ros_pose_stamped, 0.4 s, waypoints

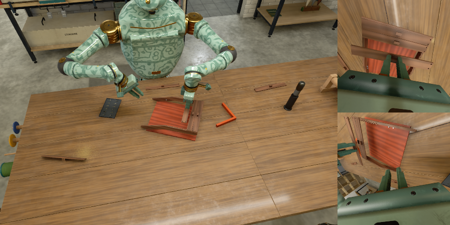R 461 -133 179, 0 57 -82, 0 -82 -57, 17. L 549 112 146, -1 -4 -100, 91 -41 1, 17. Base. Camera 1341 -147 1068, -63 12 -77, 19 98 0
right_pose: {position: {x: 0.4606, y: -0.1333, z: 0.1792}, orientation: {x: -0.955, y: -0.002, z: -0.002, w: 0.297}}
right_gripper: {position: 0.0168}
left_pose: {position: {x: 0.5493, y: 0.1118, z: 0.1463}, orientation: {x: 0.839, y: 0.544, z: -0.014, w: 0.014}}
left_gripper: {position: 0.0166}
base: {forward: 0.0000, left: 0.0000, turn_left: 0.000}

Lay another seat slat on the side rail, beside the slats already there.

right_pose: {position: {x: 0.4684, y: -0.2060, z: 0.1657}, orientation: {x: -0.997, y: -0.001, z: -0.001, w: 0.074}}
left_pose: {position: {x: 0.5525, y: 0.1153, z: 0.1288}, orientation: {x: 0.844, y: 0.537, z: -0.004, w: 0.001}}
left_gripper: {position: 0.0000}
base: {forward: 0.0000, left: 0.0001, turn_left: 0.000}
